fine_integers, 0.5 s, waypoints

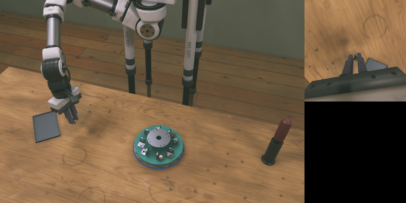R 650 -177 75, 7 14 -99, 97 -24 3, 13. Base. Camera 1236 345 869, -68 -23 -70, -31 95 -1
65033,-17664,7538,-24116,-18951,-2093,1342,0,0,0

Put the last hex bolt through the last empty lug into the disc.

65744,-10204,8154,-30228,-9728,-270,0,-14,14,1
